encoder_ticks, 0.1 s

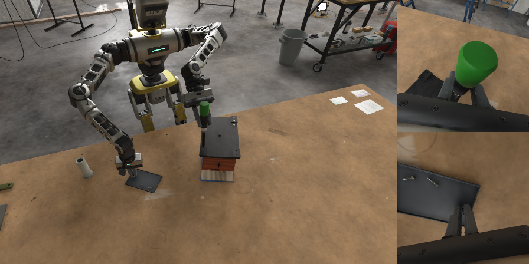R joints 78 47 -103 70 -90 67 43, 512 -332 19, 0 0 -100, -31 -95 0, 7. L joints 114 1 -114 63 -104 50 65, 669 -43 350, 78 -14 -61, -17 -98 0, 29. Torso joints 397. Base. Camera 1238 -380 960, -62 34 -71, 48 88 0
2937,2577,873,2846,1020,2810,2537,7,3348,2058,751,2760,867,2615,2784,29,397,0,0,2048

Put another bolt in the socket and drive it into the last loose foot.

2937,2565,875,2834,1023,2812,2538,4,3348,2059,750,2764,863,2613,2789,0,397,0,0,2048
